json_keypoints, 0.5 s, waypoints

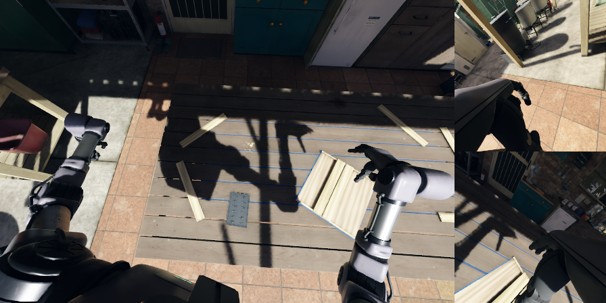R 545 -383 986, 0 1 -100, 98 17 0, 96, tips 15 -12 123, 26 105 124, 5 106 125, -16 106 122, -40 102 103. L 274 720 822, 16 -5 -99, 92 -35 17, 30, tips 15 -16 109, 24 -77 110, 5 -44 74, -11 -40 66, -27 -38 60. Base. Head 20 69. Camera 213 19 1586, 34 12 -93, 33 -94 0
{"right": {"points": [546.0, -384.1, 1106.3, 488.3, -393.4, 986.5, 602.6, -373.3, 986.1], "thumb": [15.1, -12.0, 123.1], "index": [25.9, 105.4, 124.4], "middle": [5.0, 106.2, 125.3], "ring": [-16.1, 106.2, 121.7], "little": [-39.7, 102.0, 103.2]}, "left": {"points": [254.6, 725.4, 940.4, 296.8, 711.2, 826.2, 250.7, 728.5, 817.9], "thumb": [15.5, -15.5, 108.5], "index": [23.7, -77.3, 109.5], "middle": [5.0, -43.6, 74.3], "ring": [-11.3, -40.3, 65.8], "little": [-27.0, -37.6, 59.6]}, "base": [0.0, 0.0, 0.000], "head": [0.341, 1.200]}

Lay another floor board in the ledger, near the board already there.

{"right": {"points": [545.4, -385.8, 1107.1, 488.2, -394.9, 987.1, 602.5, -374.9, 987.2], "thumb": [15.0, -11.9, 123.1]}, "left": {"points": [254.6, 723.4, 939.2, 296.4, 709.2, 824.9, 250.5, 726.5, 816.7], "thumb": [15.6, -15.4, 108.5], "index": [23.3, -77.4, 109.5], "middle": [5.0, -43.6, 74.4], "ring": [-11.5, -40.3, 65.9], "little": [-27.5, -38.3, 59.1]}, "base": [-7.8, 82.1, 0.255]}
